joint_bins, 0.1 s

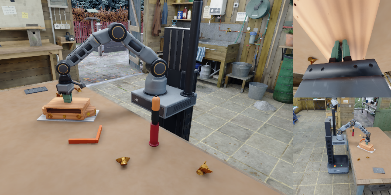R joints 24 43 84 0 52 -160, 542 -218 99, 0 0 -100, 70 72 0, 7. Torso joints 458. Base. Camera 922 816 549, -64 -66 -39, -73 69 3

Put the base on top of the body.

128 129 127 128 129 128 71 128 128 128 128
